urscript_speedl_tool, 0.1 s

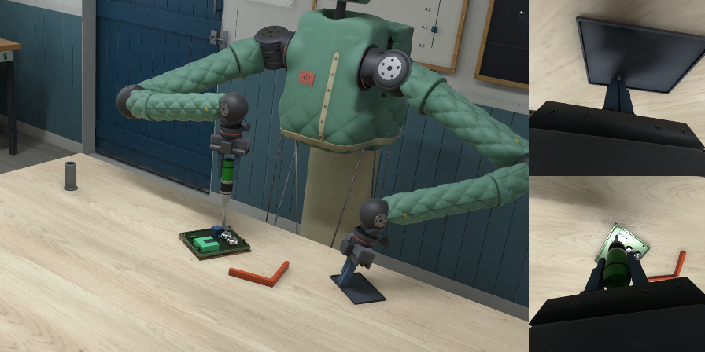R -46 696 1855, 0 100 -1, 96 0 -26, 36. L 301 881 1592, -30 95 -8, 26 0 -97, 1. Base. Camera 898, 3 35 94, 100 -9 0

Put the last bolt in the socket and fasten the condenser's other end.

speedl(in_tool([0.000, 0.000, 0.000, 0.00, 0.00, 0.00]), a=5) # right
rq_move(194) # right
speedl(in_tool([0.000, 0.000, 0.000, 0.00, 0.00, 0.00]), a=5) # left
rq_move(255) # left
set_base([0.000, 0.000, 0.00])
